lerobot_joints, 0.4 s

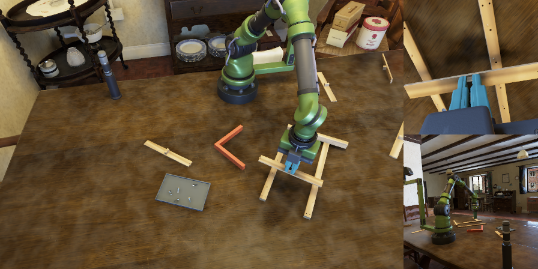R joints -21 35 -19 95 -3 62 18, 451 57 829, -1 0 -100, -62 -79 1, 7. Camera 884 -242 1508, -66 6 -74, 14 99 -4
{"j1.pos": -21.3, "j2.pos": 35.1, "j3.pos": -19.3, "j4.pos": 94.6, "j5.pos": -2.8, "j6.pos": 61.9, "j7.pos": 18.4, "grip.pos": 7}

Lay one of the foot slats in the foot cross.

{"j1.pos": -22.6, "j2.pos": 42.3, "j3.pos": -17.0, "j4.pos": 87.7, "j5.pos": -2.0, "j6.pos": 61.3, "j7.pos": 19.1, "grip.pos": 0}
